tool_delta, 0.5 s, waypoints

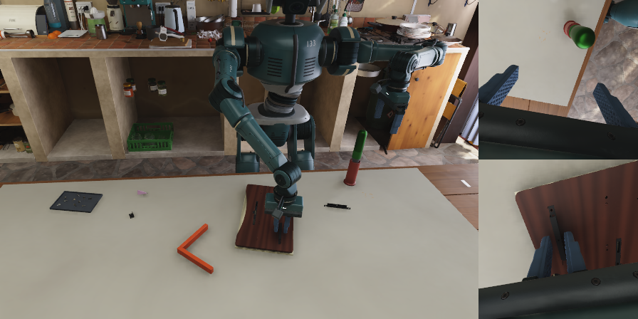R 149 743 735, 1 100 0, -99 0 14, 19. L 520 501 1009, 0 100 0, -10 0 99, 108. Base. Camera 1543, 1 55 83, 100 -2 0

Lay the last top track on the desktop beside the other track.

R490520433 L528478510500500537500 B500500500
